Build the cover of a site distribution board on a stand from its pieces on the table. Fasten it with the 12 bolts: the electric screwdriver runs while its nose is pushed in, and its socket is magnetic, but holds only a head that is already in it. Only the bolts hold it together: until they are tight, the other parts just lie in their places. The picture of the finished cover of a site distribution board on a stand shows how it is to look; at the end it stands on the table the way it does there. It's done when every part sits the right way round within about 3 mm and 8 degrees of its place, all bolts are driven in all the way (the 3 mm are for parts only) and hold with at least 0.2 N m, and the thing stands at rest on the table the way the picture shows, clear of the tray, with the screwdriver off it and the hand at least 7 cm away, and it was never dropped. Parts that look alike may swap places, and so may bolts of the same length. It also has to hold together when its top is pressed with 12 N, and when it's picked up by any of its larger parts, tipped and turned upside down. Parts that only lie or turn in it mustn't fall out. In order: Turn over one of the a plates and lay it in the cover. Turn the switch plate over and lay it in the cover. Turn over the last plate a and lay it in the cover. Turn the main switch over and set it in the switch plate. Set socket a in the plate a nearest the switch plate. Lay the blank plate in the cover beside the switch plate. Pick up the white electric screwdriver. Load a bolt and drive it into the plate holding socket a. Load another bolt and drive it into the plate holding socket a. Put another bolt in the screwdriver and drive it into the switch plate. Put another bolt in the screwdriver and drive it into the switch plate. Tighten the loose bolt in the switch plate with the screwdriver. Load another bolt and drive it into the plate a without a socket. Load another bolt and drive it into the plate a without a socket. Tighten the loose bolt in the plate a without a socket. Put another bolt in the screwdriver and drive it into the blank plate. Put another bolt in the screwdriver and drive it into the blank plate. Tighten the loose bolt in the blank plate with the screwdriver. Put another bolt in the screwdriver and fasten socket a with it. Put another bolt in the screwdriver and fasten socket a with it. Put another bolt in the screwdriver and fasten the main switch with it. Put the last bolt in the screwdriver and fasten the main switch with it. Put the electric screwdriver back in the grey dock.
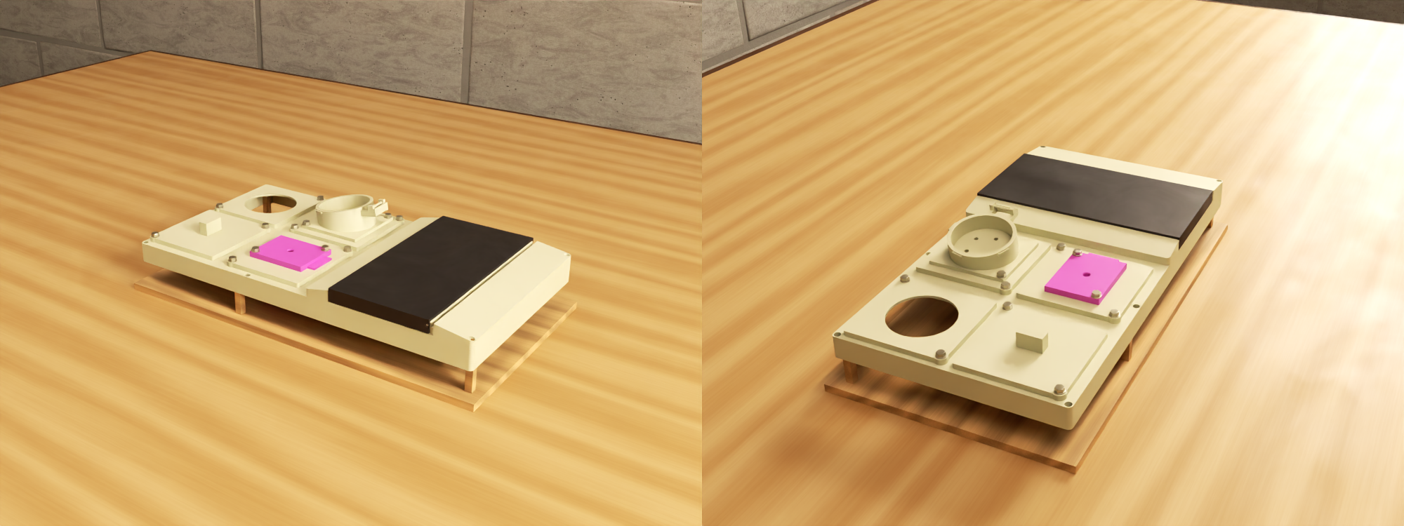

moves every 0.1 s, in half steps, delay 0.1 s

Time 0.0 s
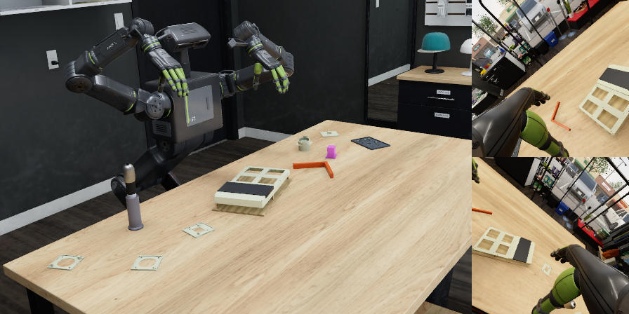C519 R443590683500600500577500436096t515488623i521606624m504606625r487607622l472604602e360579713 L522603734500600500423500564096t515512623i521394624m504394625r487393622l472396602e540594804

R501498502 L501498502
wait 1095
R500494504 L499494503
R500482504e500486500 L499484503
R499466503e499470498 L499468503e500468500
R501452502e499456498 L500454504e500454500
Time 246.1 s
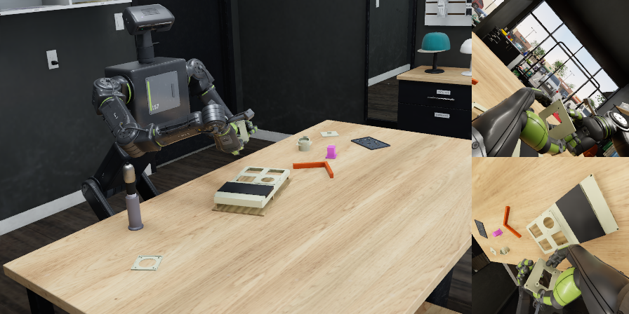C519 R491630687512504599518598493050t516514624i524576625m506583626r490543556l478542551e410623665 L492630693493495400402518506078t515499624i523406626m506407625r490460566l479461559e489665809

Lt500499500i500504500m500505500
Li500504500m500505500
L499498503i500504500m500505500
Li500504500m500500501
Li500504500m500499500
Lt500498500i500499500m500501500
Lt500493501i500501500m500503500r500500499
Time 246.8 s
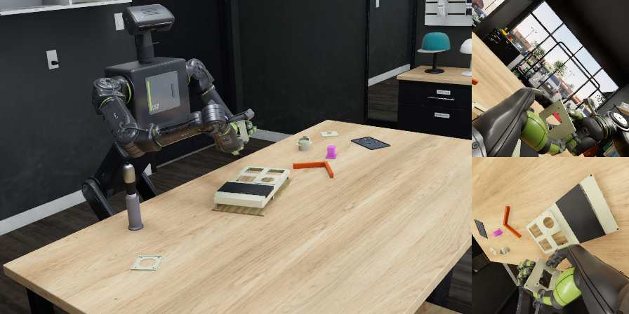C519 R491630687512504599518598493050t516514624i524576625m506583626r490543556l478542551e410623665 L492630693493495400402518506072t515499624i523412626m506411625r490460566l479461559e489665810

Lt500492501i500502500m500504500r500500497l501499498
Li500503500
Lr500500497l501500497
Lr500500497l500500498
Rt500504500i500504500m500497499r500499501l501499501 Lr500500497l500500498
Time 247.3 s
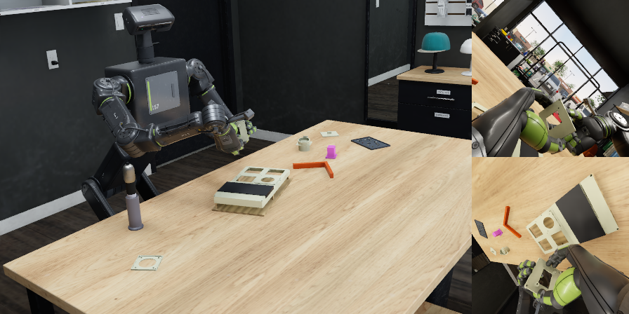C519 R491630687512504599518598493050t516514624i524576625m506583626r490543556l478542551e410623665 L492630693493495400402518506070t515497625i523412625m506412626r490460563l479461557e489665810

R500496500t499493501i500513501m500506500r500498504l501498504 Ll500499498
Rt499484500i500519500m500513500r500499506l500499505 Lr500499498
Rt499482500i500517500m500514500r500499508l501498507 Ll500499499
Rl500499505 Lr500499499
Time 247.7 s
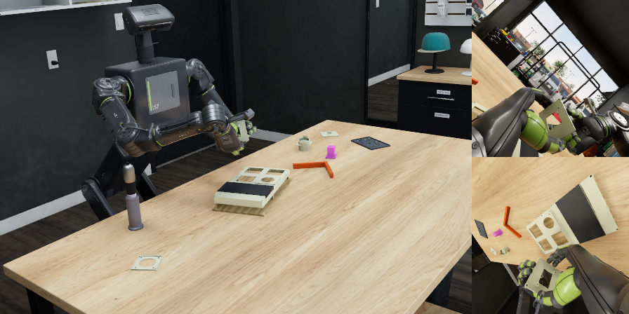C519 R492630687512504599518598493073t515504625i524592626m506592626r490541561l479540555e411623665 L492630693493495400402518506070t515497625i523412625m506412626r490460560l479460554e489665810

Rr500499503l500499503 Lr500499499l500500499
Rr500500501
Rr500500501
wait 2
R498498497
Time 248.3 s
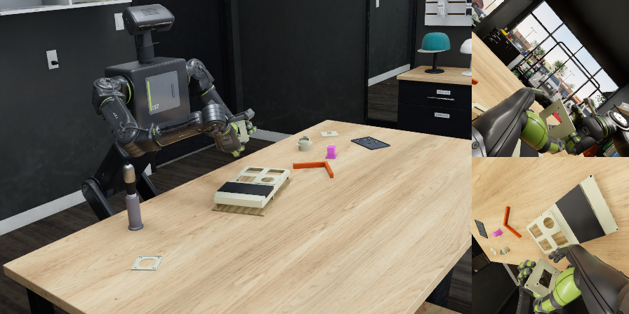C519 R492630687512504599518598493087t515496625i524598626m506597625r490541566l479539559e411623665 L492630693493495400402518506070t515497625i523412625m506412626r490458559l478460553e489665810

R496496490
R495494477
R495494465
R496494460
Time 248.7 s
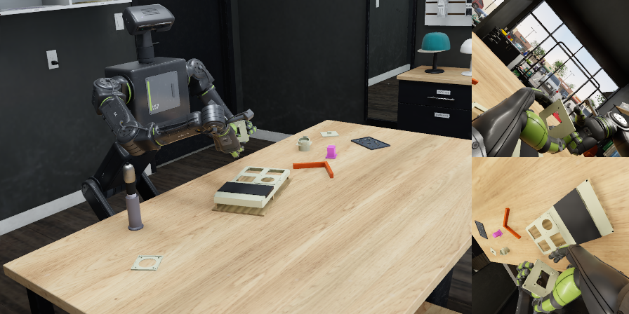C519 R491629683512504599518598493087t515496625i524598626m506597625r490541566l479539559e411622664 L492630693493495400402518506070t515497625i523412625m506412626r490458559l478460553e489665810

R495494461
R494496471
R497498483
R499498494
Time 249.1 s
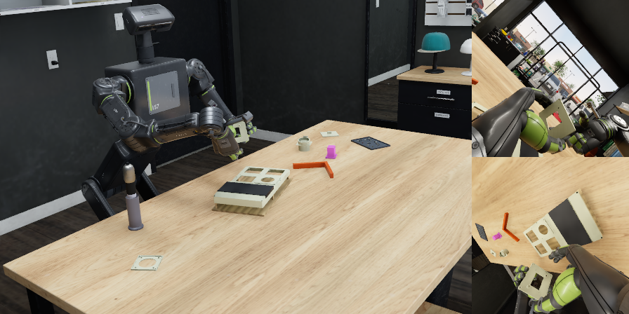C519 R490629675512504599518598494087t515496625i524598626m506597625r490541566l479539559e413617664 L492630693493495400402518506070t515497625i523412625m506412626r490458559l478460553e489665810

hold
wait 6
Lt501494500
R497498502
R492498498494498499500 L499500503504500500500
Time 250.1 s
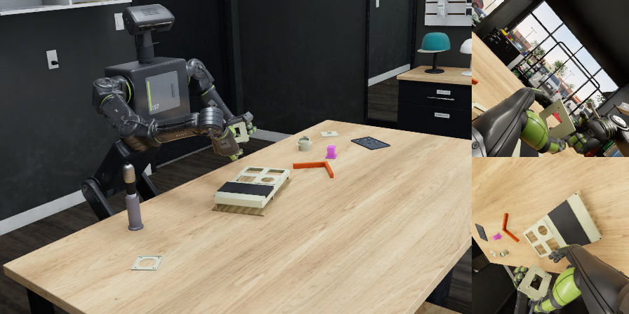C519 R490629674512504599518598493087t515496625i524598626m506597625r490541566l479539559e413617664 L492630693493495400402518506070t516497625i523412625m506412626r490458559l478460553e489665810

R483498496488494496500 L499502503513502499500t500494500
R468498489475490494500 L501506502526502496500
R450498479463486490500e454486474 L506510501536502494500e548464490
R437496473454480486500e435476467 L506516501547502492500
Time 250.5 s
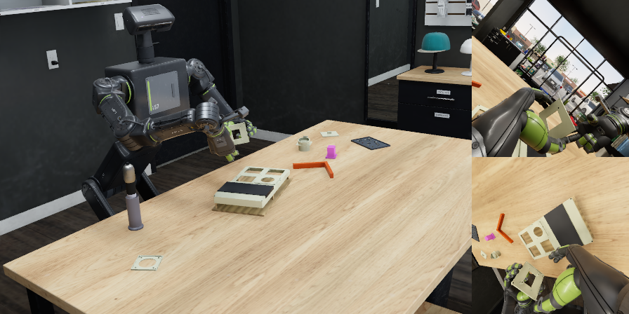C519 R483630671506521597524594478087t515496625i524598626m506597625r490541566l479539559e407616661 L493633693491513401402518511070t516497624i523412625m506412626r490458559l478460553e496661809

R428494471447476486500 L506520501556502492500
R427494470444476485500 L508522502560502491500e549442465
R429494469443476483500 L510520501559502492500
R428496467443474483500 L509524499559502492500
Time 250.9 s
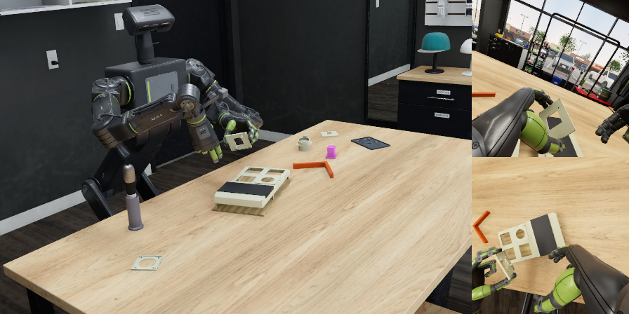C519 R469630664496555584539578451087t515496625i524598626m506597625r490541566l479539559e395612656 L495639693492548413404518519070t516497624i523412625m506412626r490458559l478460553e504653804

R427498470444474485500 L505524497557504493500e524450443
R425498469444476485500 L504522495556504492500
R423500470444476485500 L506524494558502490500
R420500474444476485500 L506524494559502492500
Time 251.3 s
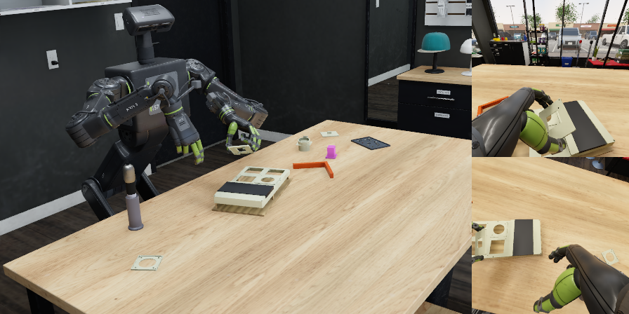C519 R451632654492588547560542432087t515496625i524598626m506597625r490541566l479539559e370609653 L496647693495584446405513529070t516497624i523412625m506412626r490458559l478460553e509640789

R420502476444476485500 L507524496559502492500
R426500480448478485500 L507526496556502492500e492446437
R436500483457480487500 L506528494551502492500e495436442
R455498488470486493500 L507528496541502494500e496442455
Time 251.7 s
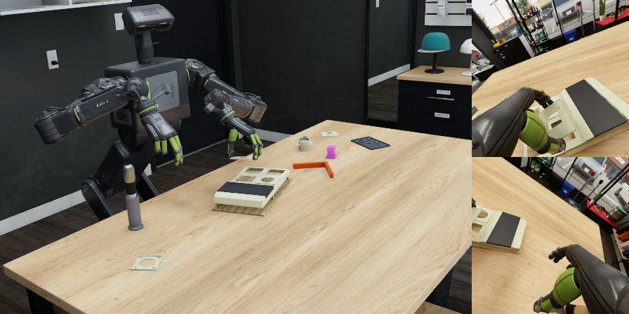C519 R435633647498600509574507433087t515496625i524598626m506597625r490541566l479539559e345605659 L498653693500599485406505535070t516497624i523412625m506412626r490458559l478460553e508628775

R474500495481492495500 L505528497528502497500t499494500e497460469
R490498499 L503522501513500499500
L499516503504500500500
R499496503500500500500
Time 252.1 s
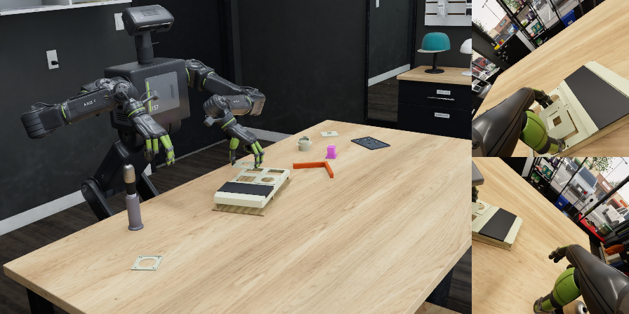C519 R432633645500600500577500436087t515496625i524598626m506597625r490541566l479539559e339604662 L498659693501600499407501535070t515497624i523412625m506412626r490458559l478460553e507623771

R499498503
hold
Lt501494500
hold
Lt501494501
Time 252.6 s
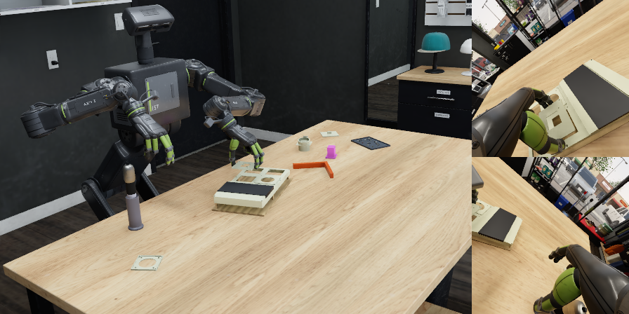C519 R432633645500600500577500436087t515496625i524598626m506597625r490541566l479539559e339604662 L498659693501600499407501536070t515497624i523412625m506412626r490458559l478460553e507624771

hold
hold
hold
Lt500494500
